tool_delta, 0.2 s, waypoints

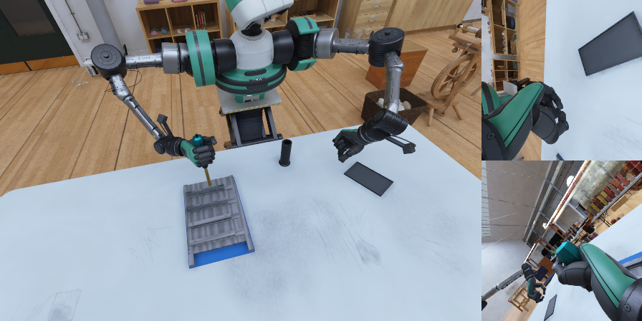R -86 462 533, 99 -8 15, 13 -19 -97, 0, tips 36 65 102, 20 36 70, 5 35 70, -9 30 68, -21 28 66. L 306 571 555, -55 83 -12, -28 -31 -91, 0, tips 18 -37 106, 19 -57 108, 6 -44 74, -10 -40 66, -21 -39 59. Base. Camera 694, -4 71 70, 100 5 0

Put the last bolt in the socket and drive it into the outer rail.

R496500499500499501500t498509495i501507482m500510484r498513482l498510481 L500500500t500500500i500500500m500500500r500500500l500500500 B500500500
